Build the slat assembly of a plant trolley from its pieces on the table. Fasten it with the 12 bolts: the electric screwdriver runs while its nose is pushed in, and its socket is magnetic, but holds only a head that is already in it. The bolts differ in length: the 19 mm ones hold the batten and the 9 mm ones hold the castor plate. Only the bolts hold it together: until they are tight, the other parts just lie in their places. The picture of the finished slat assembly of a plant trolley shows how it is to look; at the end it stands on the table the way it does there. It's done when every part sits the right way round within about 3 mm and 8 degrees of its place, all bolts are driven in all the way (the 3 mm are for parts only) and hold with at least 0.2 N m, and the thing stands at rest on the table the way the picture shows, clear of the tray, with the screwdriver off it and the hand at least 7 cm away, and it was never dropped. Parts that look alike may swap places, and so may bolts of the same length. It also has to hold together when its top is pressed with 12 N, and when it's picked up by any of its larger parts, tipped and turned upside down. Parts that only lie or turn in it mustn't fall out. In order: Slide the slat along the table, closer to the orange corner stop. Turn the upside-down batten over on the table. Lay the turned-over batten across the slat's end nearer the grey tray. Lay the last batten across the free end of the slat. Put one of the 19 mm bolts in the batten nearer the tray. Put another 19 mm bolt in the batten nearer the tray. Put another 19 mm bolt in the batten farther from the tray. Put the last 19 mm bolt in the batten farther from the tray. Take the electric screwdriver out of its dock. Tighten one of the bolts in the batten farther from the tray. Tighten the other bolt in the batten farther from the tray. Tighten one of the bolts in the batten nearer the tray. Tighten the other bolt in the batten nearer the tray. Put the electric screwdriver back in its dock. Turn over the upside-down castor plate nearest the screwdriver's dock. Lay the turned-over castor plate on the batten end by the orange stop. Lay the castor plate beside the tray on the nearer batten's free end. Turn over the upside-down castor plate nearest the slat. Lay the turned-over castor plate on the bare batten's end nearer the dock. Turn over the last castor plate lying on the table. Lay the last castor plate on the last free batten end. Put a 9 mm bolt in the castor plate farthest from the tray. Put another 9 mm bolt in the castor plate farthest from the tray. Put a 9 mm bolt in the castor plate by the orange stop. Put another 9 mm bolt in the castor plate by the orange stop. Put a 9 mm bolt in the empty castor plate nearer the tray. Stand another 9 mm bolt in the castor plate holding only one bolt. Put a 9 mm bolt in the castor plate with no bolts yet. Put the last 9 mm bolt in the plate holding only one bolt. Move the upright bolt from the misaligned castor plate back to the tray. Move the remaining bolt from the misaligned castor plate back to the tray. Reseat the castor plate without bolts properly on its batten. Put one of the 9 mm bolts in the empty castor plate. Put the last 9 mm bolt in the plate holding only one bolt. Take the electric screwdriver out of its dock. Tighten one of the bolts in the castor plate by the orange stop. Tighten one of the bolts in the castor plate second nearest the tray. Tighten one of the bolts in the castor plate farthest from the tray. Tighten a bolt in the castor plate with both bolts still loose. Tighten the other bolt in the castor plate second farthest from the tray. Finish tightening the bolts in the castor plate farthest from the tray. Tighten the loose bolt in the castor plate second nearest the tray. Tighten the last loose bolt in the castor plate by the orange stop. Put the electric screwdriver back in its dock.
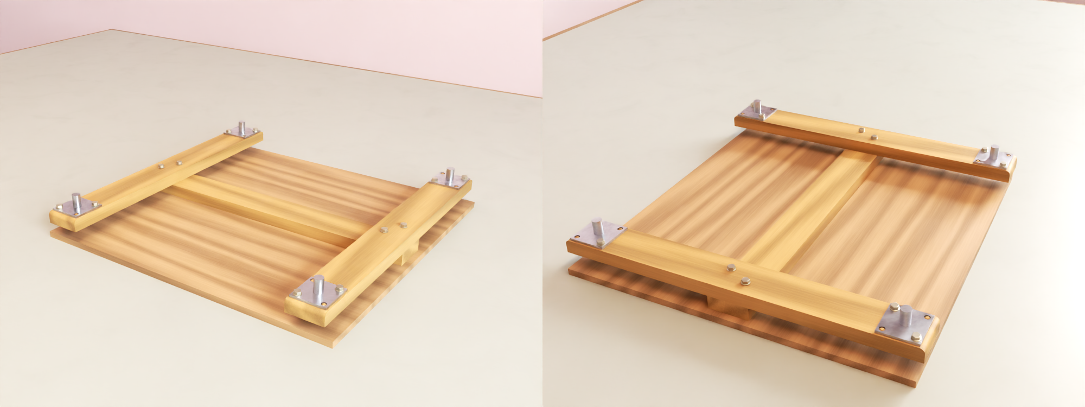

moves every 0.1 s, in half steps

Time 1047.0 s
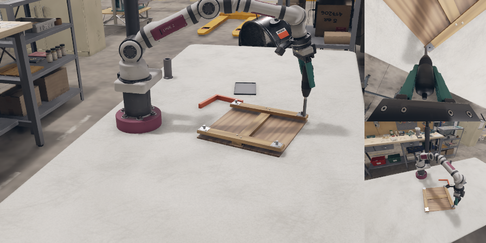C524 R607624599527596507478499598036

hold
hold
hold
hold
hold
hold
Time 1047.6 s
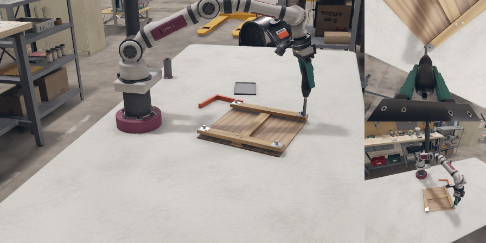C524 R607624599527596507478499598036

hold
hold
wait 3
R499504503497500499500
R498500507493500498500
R497498511487500498500
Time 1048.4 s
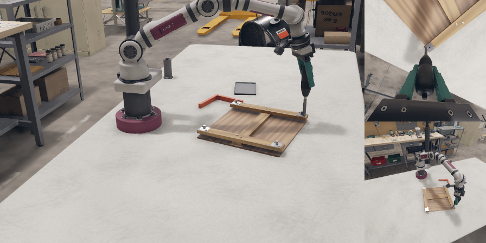C524 R607624600528596504478503597036

R497498518482500497500
R497500518480500496500
R497500518482500497500
R498500507
R500496494504500501500
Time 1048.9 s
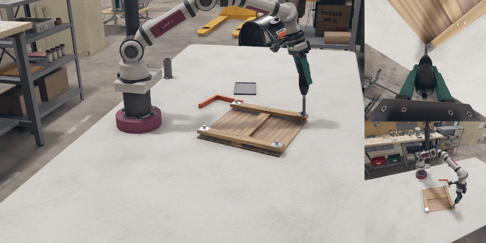C524 R606624604531595493478515597036

R503494484514500504500
R504494480518500505500
R504494478518500505500
R506494479518502503500
R504490486
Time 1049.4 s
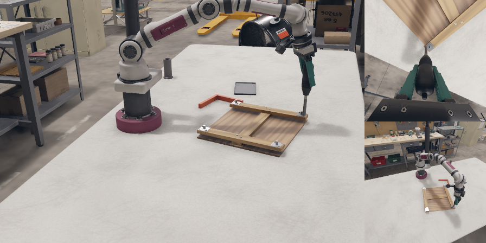C524 R607623598527596509479497598035

R500484500500500500500
R498480507496500499500
R500480506
R498480513
R493478530
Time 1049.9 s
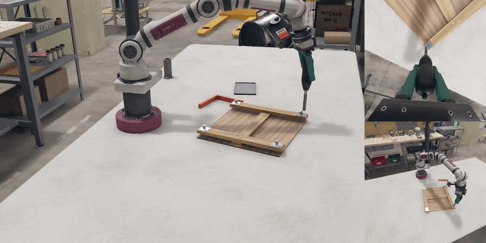C524 R607618601527596507479499598035

R491482537
R491488532
R494492521
R497496509
hold
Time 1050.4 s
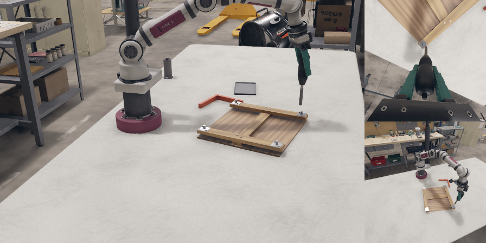C524 R605616607527596507479499598035

hold
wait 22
R500504500
R500510500
R498518501
R499522503
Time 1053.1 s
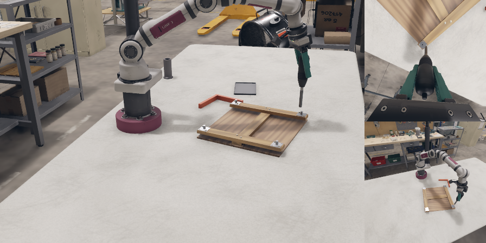C524 R605618607527596507479499598035

R499520503
R500514500
R500510500
R499506498
R498502501
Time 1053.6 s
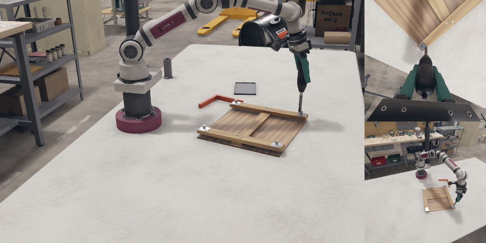C524 R605623607527596507479499598035

R498500501
R500500500
R502500499
R500500500
R500500500
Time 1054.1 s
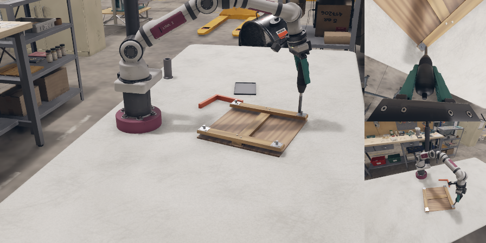C524 R605623607527596507479499598035

R497500499
hold
R497502499
R499504498
hold
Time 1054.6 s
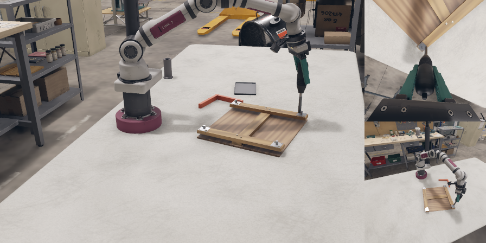C524 R605623607528596507479499598035

R500506500
R501508502
hold
R500508500
R500508500
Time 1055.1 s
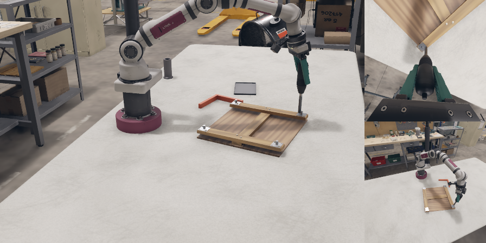C524 R605624607527596507477499597035

R500508500500502500500
hold
hold
hold
hold
hold
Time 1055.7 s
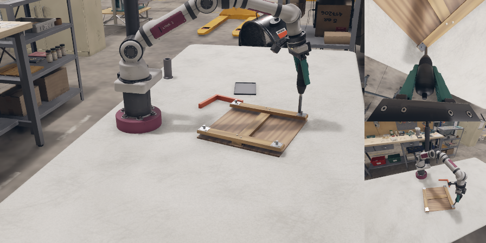C524 R605624607527596507478499598035

hold
hold
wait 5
R499504503497500499500
R499498504493500498500
R497498511489500497500
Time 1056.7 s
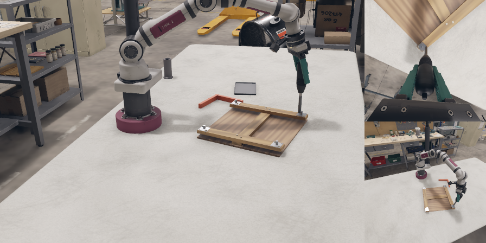C524 R605623608528596504478502598035

R495500518482500497500
R494500521478500496500
R495502518482500497500
R497498505
R500496494505500503500
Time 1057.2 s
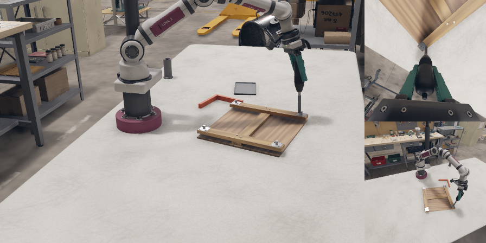C524 R604624611531595493479514597035

R503494484514500504500
R504492480518500505500
R504492478518500505500
R504494478518500505500
R503492489
